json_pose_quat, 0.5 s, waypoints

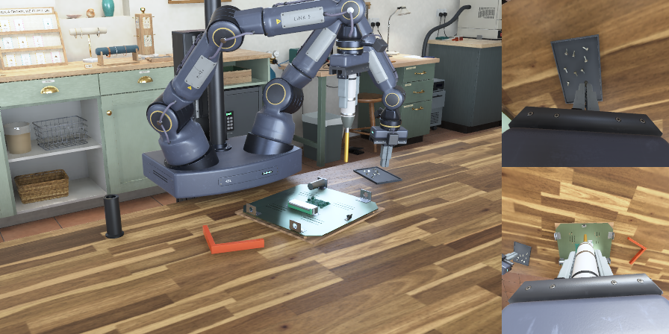R 503 93 336, 0 0 -100, 28 -96 0, 35. L 281 458 51, -8 -3 -100, 39 92 -6, 2. Base. Camera 1547 -836 614, -81 50 -31, 53 85 -2
{"right": {"position": [0.503, 0.093, 0.336], "rotation": [0.001, 0.990, 0.143, 0.000], "gripper": 0.035}, "left": {"position": [0.281, 0.458, 0.051], "rotation": [0.035, -0.203, -0.978, 0.023], "gripper": 0.002}, "base": [0.000, 0.000, 0.000]}

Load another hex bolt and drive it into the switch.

{"right": {"position": [0.503, 0.093, 0.337], "rotation": [0.000, 0.990, 0.143, 0.000], "gripper": 0.000}, "left": {"position": [0.322, 0.381, 0.081], "rotation": [0.213, 0.001, -0.968, 0.135], "gripper": 0.000}}
